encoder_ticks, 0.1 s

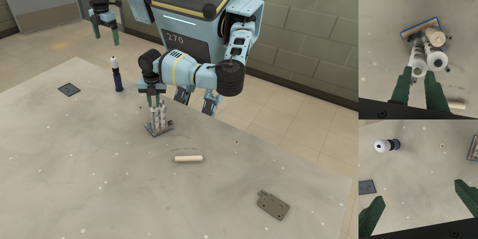R joints 1 138 34 127 -50 68 -128, 358 -243 360, 0 0 -100, 0 100 0, 110. L joints 104 24 -91 110 -98 89 -60, 411 54 167, 0 0 -100, -55 83 0, 22. Torso joints 452. Base. Camera 1040 637 853, -60 -43 -67, -58 81 0
2059,3623,2437,3494,1482,2824,596,110,3227,2320,1011,3302,935,3056,1366,22,452,0,0,2048

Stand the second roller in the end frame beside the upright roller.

2059,3624,2437,3494,1482,2824,596,110,3215,2320,1000,3299,916,3046,1364,22,452,0,0,2048
